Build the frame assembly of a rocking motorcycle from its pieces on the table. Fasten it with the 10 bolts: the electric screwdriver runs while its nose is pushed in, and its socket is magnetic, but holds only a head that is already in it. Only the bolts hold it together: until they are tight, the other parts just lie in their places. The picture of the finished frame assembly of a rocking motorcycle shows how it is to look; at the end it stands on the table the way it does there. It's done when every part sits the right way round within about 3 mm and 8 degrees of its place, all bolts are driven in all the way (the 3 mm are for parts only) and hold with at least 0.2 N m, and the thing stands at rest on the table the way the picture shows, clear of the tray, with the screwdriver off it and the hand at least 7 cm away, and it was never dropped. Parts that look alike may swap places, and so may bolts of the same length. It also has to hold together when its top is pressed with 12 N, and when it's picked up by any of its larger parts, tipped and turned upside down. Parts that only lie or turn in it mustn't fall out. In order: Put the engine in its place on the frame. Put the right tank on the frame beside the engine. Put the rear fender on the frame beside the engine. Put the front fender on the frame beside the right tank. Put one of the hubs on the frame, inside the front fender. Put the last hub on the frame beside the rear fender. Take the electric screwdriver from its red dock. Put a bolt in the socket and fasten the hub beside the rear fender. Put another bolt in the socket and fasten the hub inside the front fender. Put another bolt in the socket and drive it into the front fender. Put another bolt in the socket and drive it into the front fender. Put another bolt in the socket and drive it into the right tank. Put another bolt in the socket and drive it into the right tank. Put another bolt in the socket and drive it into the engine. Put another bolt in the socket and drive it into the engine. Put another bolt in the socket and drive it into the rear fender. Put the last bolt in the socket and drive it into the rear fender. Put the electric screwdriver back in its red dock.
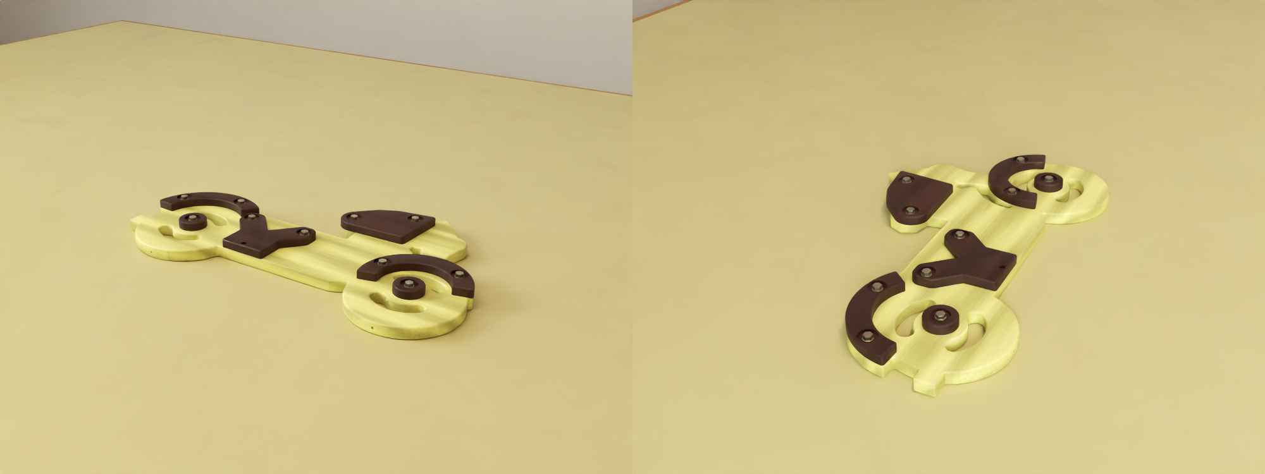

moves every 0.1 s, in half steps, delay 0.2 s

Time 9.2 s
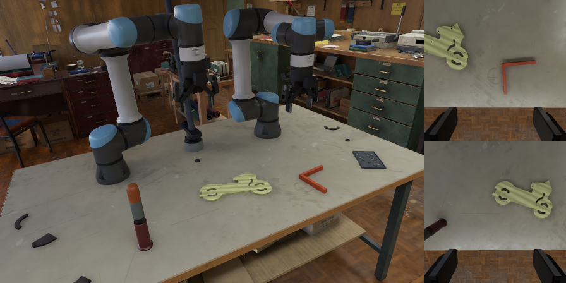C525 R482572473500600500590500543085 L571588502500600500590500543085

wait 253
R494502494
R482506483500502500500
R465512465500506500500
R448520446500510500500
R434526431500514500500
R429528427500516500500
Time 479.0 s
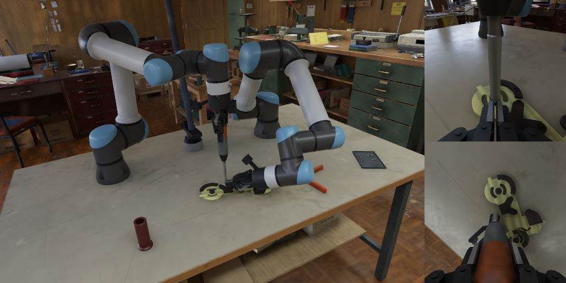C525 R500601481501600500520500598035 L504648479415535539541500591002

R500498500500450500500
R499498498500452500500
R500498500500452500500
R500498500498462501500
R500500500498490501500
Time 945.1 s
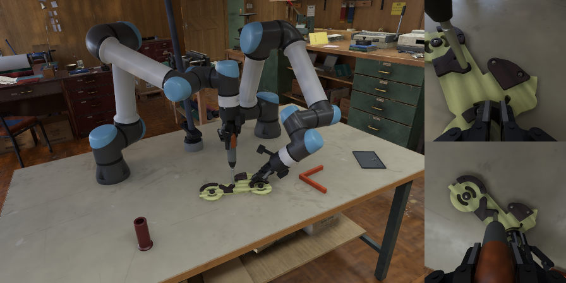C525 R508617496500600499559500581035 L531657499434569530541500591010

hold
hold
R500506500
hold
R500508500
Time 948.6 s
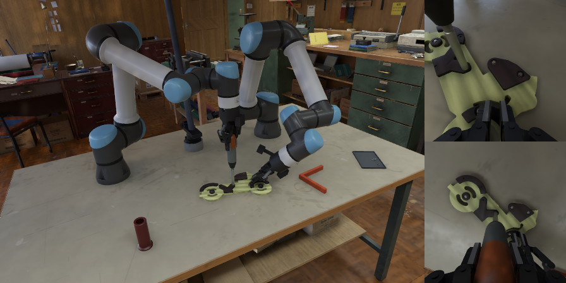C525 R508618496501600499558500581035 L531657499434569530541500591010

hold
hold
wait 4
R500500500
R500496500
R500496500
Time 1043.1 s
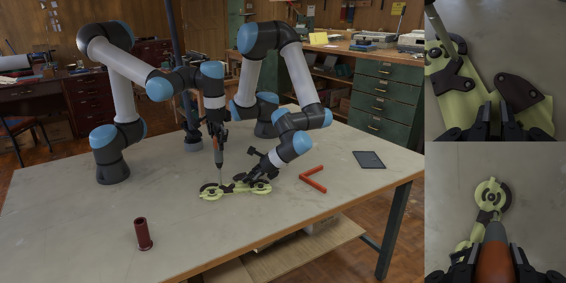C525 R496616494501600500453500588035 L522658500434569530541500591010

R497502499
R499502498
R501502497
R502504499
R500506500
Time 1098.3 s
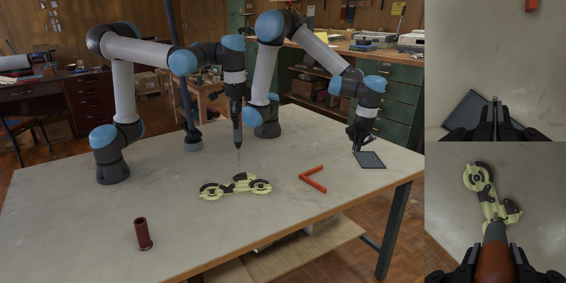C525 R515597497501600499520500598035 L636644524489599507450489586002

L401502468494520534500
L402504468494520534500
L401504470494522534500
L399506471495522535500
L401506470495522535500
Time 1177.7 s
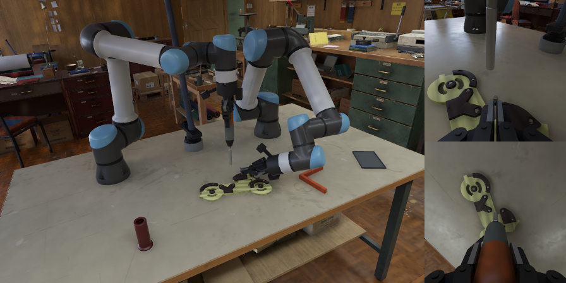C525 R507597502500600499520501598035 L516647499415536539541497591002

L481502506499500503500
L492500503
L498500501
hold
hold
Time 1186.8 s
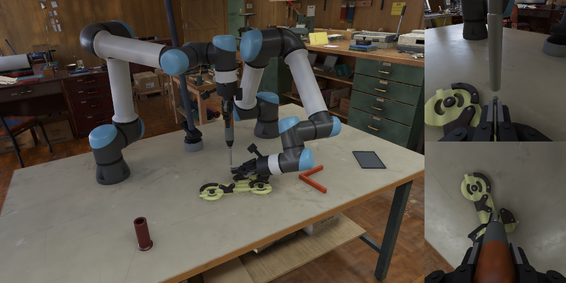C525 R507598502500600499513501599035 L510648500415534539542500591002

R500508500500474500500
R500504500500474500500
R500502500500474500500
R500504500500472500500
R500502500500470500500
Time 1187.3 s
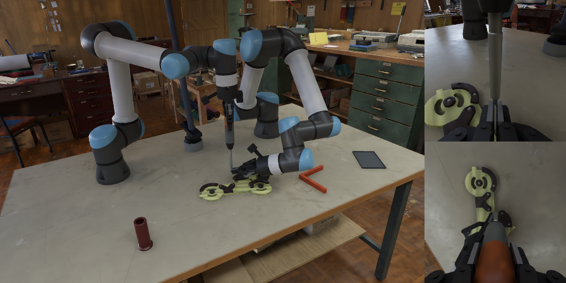C525 R507600502500600499488501599035 L510648500415534539542500591002

R500500500500468500500 L500498500
R498498501500468500500
R498498501500472500500
R500498500500492500500
R500498500500516500500
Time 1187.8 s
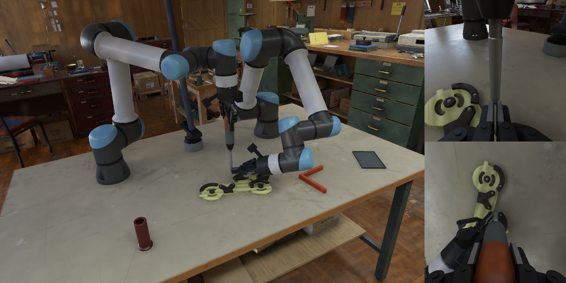C525 R507601502501600499460501592035 L510647500415534539541500591002

R500500500500528500500
R500500500500528500500
R500500500500514500500
R500500500500496500500
hold
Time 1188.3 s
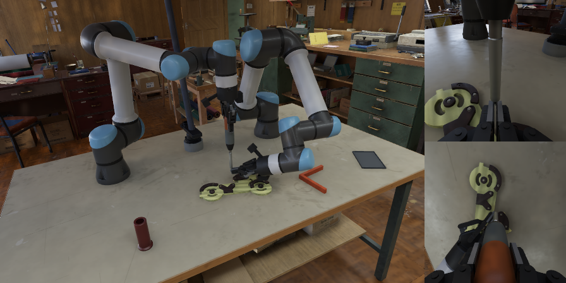C525 R507601502501600499476501597035 L511648500415534539542500591002

hold
hold
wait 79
L500500500500500500514
L500500500500500500504
hold
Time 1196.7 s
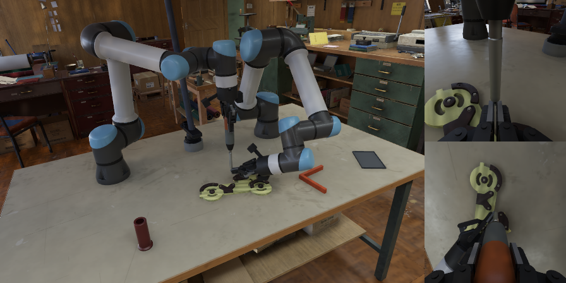C525 R507601502501600499473501596035 L510648500415535539541500591013

R500498500
hold
hold
hold
hold
hold
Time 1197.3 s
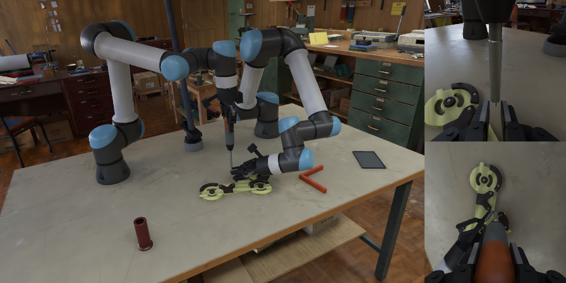C525 R507601502501600499473501596035 L510648500415535539542500591010

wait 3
R498498501 L502500499
R485498505 L515500493
R467500507 L524502483497502497500
R443508494 L506510468490508482500
R423520480 L477516457482516466500
R413526468 L455520456477520457500
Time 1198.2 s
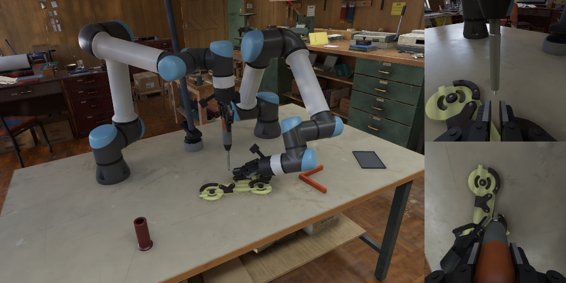C525 R504602503501600499474501596035 L513648499415536539542500591010

R411530463 L451524462477520457500
R425530464 L464528474483512468500
R440528472 L478530486487506481500
R465520484 L490526495
R485514494 L496518499
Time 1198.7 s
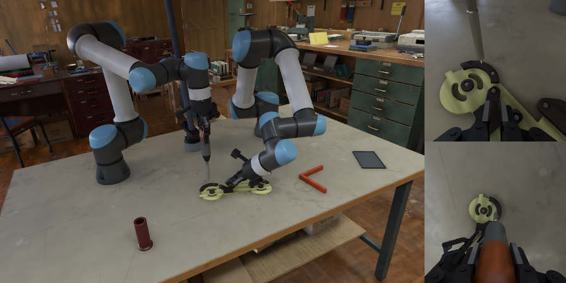C525 R482609495502600500473501596035 L505654489438566542555500583010

L500510500
hold
R500498500 L500510500499500498500
hold
hold
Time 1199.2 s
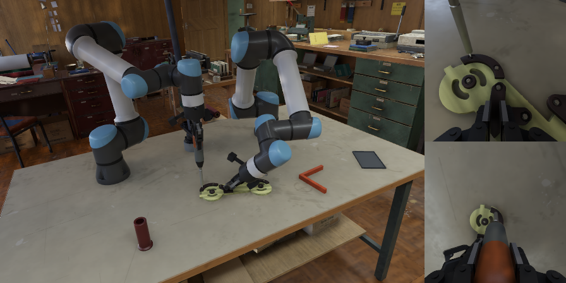C525 R477613493501600499474501596035 L503657488440569541556500583010

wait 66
R500500500
R502504499
R502506499
R500508500
hold
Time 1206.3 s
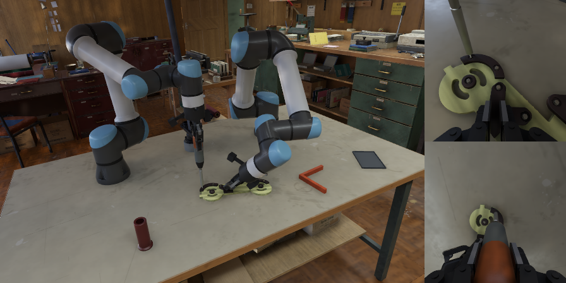C525 R477614493501600499473501596035 L503657488440569541556500583010

R500502500
hold
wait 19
R499502503
R499500503
R499500503
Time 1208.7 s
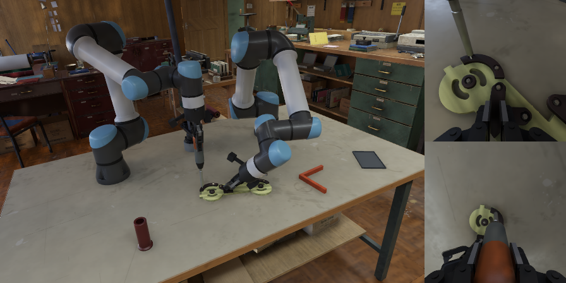C525 R477614493501600499474501596035 L503657488440569541556500583010

R499500503
hold
R500500500
hold
hold
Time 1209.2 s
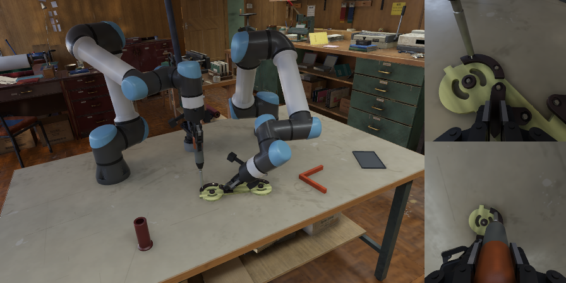C525 R477615493501600499473501596035 L503657488440569541556500583010

hold
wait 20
R500502500
R501504497
hold
R502500499
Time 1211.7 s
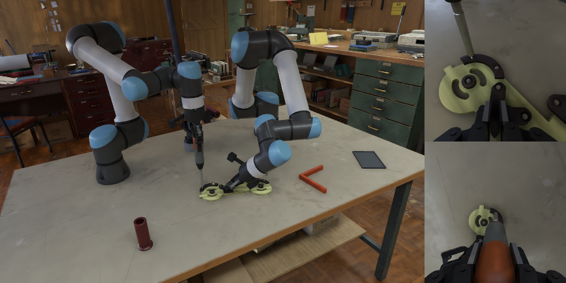C525 R477616493501600499473501596035 L503657488440569541556500583010

hold
R501500502
R499500503
R496500501
hold
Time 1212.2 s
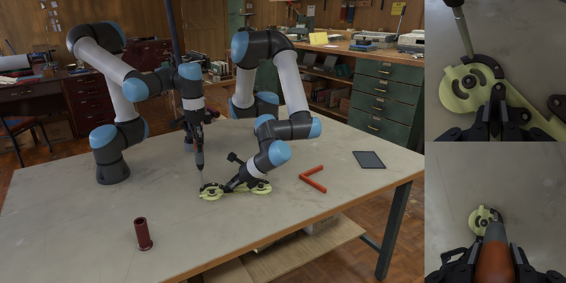C525 R477616493501600499473501596035 L503657488440569541556500583010

R499500498
R501502497
hold
R500506500
hold
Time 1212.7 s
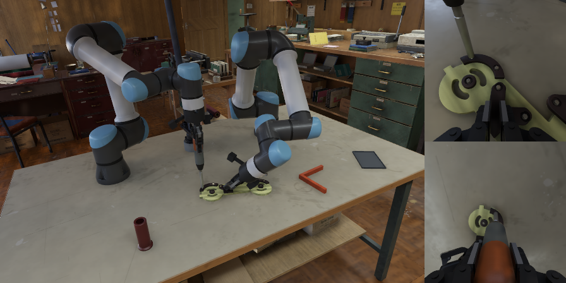C525 R477616493501600500474501596035 L503657488440569541556500583010

R501508502
hold
R498508501
R498506501
hold
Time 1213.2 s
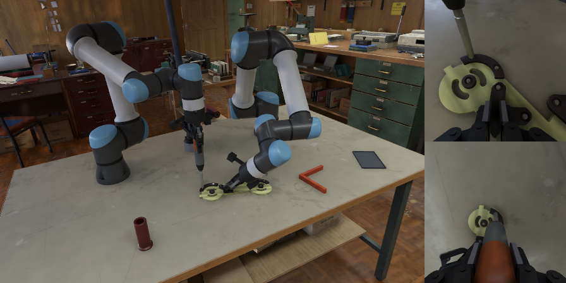C525 R477617493501600499473501596035 L503657488440569541556500583010

hold
R500506500
hold
hold
hold
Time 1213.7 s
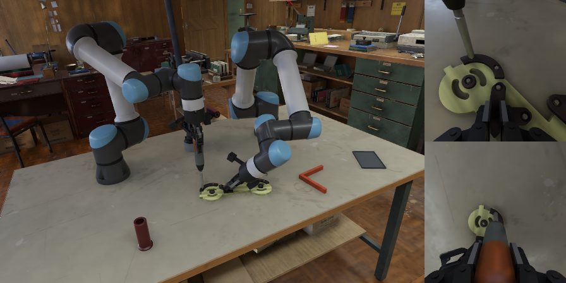C525 R477617493501600499473501596035 L503657488440569541556500583010

hold
R500506500
hold
hold
R498506501
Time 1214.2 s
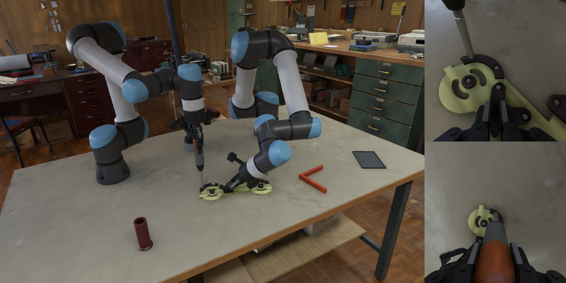C525 R477617493501600499473501596035 L503657488440569541556500583010

hold
R500506500
hold
hold
hold
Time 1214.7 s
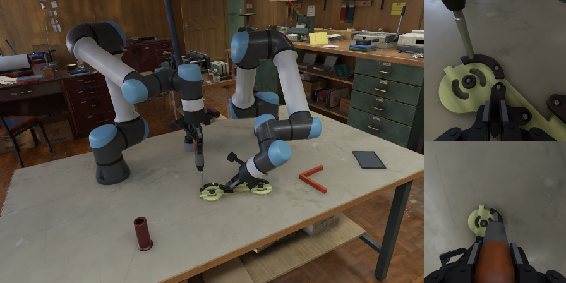C525 R477617493501600499473501596035 L503657488440569541556500583010

hold
R500506500
hold
hold
R498506501
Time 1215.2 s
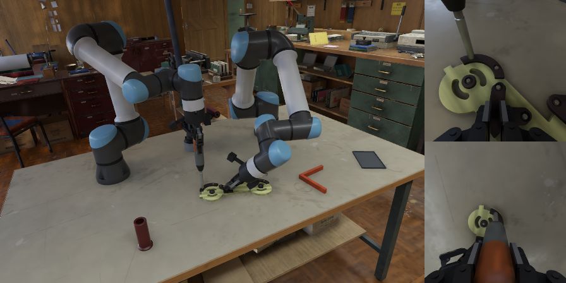C525 R477617493501600499473501596035 L503657488440569541556500583010

hold
R500506500
hold
R500506500
hold
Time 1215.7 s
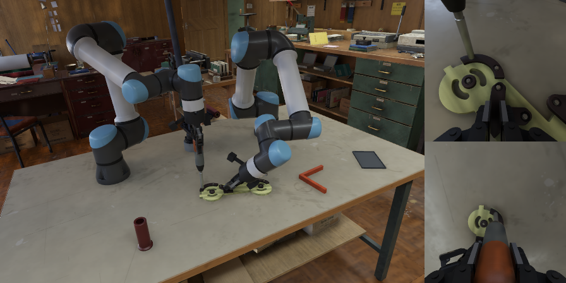C525 R477617493501600499473501596035 L503657488440569541556500583010

hold
hold
hold
hold
R500506500
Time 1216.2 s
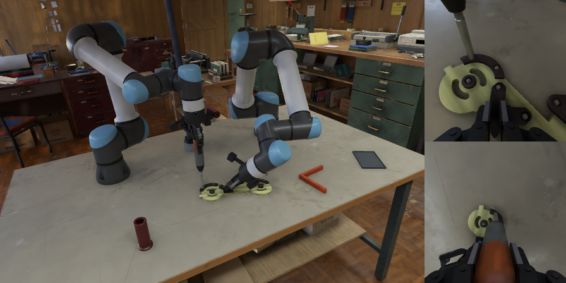C525 R477617493501600499473501596035 L503657488440569541556500583010

hold
hold
hold
R498506501
hold
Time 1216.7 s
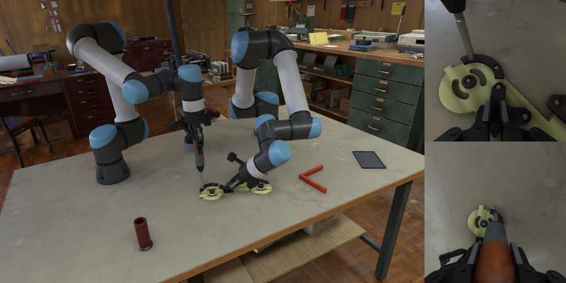C525 R477618493501600499473501596035 L503657488440569541556500583010

hold
hold
hold
hold
hold
